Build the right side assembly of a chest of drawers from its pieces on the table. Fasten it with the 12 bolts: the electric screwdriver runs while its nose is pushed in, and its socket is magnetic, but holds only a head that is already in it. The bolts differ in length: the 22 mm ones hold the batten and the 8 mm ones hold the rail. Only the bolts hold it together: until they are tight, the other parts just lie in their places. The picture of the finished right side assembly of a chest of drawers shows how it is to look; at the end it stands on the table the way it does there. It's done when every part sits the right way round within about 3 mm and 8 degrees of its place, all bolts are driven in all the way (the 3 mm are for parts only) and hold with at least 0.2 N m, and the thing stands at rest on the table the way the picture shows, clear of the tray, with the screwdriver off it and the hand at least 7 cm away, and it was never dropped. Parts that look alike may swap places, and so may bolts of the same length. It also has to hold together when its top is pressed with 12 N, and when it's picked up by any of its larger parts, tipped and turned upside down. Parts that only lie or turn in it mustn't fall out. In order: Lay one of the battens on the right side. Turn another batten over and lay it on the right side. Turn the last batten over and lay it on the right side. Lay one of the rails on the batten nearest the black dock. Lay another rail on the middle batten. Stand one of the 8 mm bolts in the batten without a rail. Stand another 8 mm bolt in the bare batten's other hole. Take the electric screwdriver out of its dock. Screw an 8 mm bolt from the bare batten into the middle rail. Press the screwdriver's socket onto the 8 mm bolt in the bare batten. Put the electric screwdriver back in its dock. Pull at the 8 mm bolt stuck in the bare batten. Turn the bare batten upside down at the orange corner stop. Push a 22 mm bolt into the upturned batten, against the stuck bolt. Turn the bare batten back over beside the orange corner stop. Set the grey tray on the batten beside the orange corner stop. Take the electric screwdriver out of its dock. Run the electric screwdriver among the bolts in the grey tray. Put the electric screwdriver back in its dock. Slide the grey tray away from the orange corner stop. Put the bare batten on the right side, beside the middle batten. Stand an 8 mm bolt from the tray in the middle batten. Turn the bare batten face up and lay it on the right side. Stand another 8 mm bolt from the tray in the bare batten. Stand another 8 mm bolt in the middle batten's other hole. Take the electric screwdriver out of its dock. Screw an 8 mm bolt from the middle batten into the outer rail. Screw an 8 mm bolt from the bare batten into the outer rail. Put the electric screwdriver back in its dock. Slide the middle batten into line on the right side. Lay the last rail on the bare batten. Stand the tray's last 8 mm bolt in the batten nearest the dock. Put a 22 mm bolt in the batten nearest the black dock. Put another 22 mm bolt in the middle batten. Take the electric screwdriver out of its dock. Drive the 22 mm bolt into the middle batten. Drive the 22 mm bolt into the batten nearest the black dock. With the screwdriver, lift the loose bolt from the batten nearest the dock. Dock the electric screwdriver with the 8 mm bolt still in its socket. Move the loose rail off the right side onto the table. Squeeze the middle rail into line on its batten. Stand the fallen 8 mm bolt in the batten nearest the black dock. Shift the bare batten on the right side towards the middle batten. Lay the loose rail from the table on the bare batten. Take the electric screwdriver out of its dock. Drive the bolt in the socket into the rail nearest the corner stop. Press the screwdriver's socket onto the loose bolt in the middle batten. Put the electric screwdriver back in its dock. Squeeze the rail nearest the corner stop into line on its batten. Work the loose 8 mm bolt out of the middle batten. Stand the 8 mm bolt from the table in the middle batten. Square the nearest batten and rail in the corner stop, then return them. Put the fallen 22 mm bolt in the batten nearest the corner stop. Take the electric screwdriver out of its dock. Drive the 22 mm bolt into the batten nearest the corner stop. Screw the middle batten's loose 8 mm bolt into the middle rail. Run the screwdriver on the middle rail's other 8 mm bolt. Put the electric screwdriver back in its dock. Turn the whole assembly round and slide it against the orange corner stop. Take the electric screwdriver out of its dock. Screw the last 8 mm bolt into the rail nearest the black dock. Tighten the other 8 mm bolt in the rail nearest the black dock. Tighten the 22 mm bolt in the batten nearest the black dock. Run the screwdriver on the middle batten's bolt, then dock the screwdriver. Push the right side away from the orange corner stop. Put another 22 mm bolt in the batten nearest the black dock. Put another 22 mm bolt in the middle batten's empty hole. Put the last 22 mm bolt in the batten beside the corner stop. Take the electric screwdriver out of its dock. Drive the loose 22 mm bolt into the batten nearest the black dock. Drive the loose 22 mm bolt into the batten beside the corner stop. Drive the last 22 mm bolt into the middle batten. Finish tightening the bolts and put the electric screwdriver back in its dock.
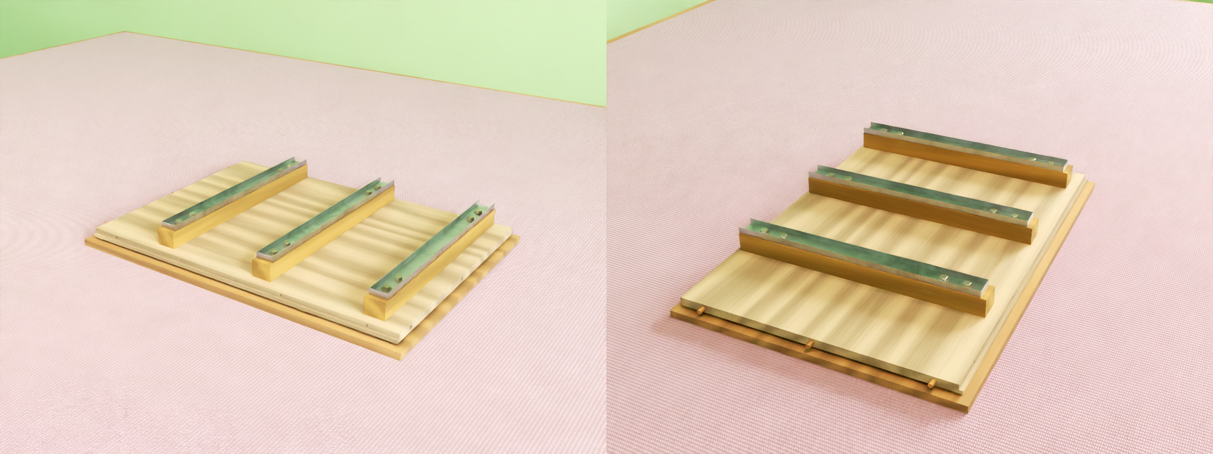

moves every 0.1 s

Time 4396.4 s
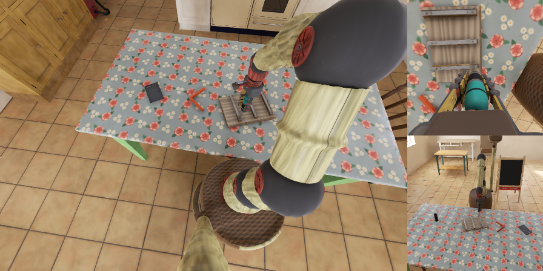C566 R554675370500600498523498403034e545535295

hold
R500502498
R500503498
hold
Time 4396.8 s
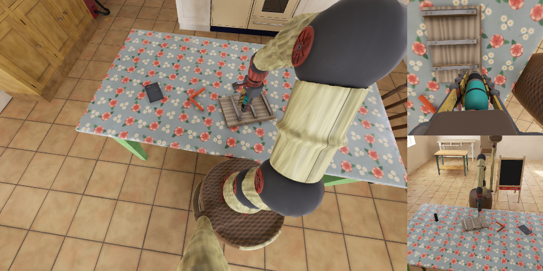C566 R554675370500600498523498403034e545535295

R500502498
hold
hold
hold
